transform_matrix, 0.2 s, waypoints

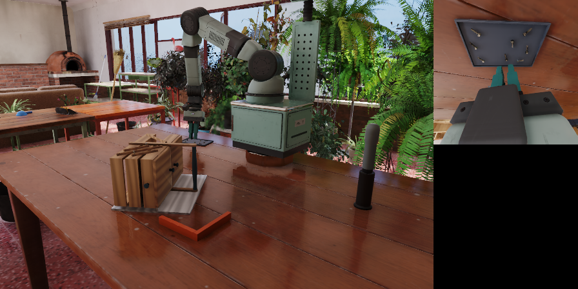R 50 -409 801, 21 12 -97, -49 87 0, 12. Camera 1039 682 1165, -70 -66 -27, -68 73 -1
matrix: -0.848 -0.485 0.214 0.050 -0.471 0.874 0.118 -0.409 -0.244 0.000 -0.970 0.801; gripper: 0.012

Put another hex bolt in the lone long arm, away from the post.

matrix: -0.847 -0.487 0.213 0.049 -0.473 0.873 0.116 -0.409 -0.242 -0.003 -0.970 0.791
